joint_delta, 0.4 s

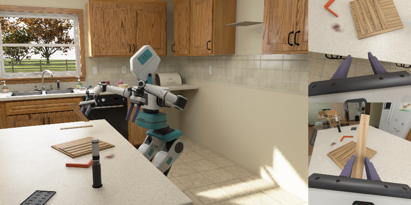R joints 111 52 -115 104 -77 14 7, 613 -89 172, 60 69 -41, 69 -70 -16, 37. L joints 102 67 -71 129 -90 99 61, 420 269 170, 42 0 -91, 0 -100 0, 62. Torso joints 197. Base. Camera 1419 1852 594, -60 -78 -16, -79 61 -1

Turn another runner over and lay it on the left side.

R571225411294462647796490 L499502500501500499499500 B500500500
